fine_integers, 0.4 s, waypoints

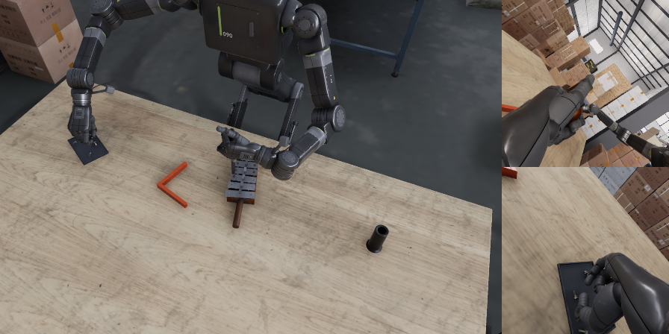R 489 -400 30, 0 0 -100, 94 34 0, 5, tips 17 33 106, 18 62 108, 6 43 74, -10 40 66, -21 39 60. L 407 99 235, -55 -81 20, -83 55 -10, 0, tips 68 -94 79, 22 -32 70, 5 -30 61, -12 -28 58, -29 -50 72. Base. Camera 1167 517 1083, -58 -25 -77, -40 91 1
48938,-40028,2965,-17983,-25744,-33,493,1745,3267,10635,1792,6203,10826,643,4317,7411,-991,4014,6598,-2125,3913,5958,40747,9911,23487,5966,-12955,8950,0,6784,-9433,7891,2164,-3236,6954,495,-2957,6075,-1153,-2821,5815,-2941,-4979,7240,0,0,0

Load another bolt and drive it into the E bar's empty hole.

50061,-39738,3670,-21236,-22770,-1321,57,1795,3616,10484,1833,5925,10720,643,4316,7111,-991,4014,6298,-2074,3915,5782,40735,9904,23527,5966,-12988,8953,0,6435,-9589,7962,2217,-3504,6400,509,-3269,5825,-1173,-3046,5449,-2941,-4978,7171,-10,16,1
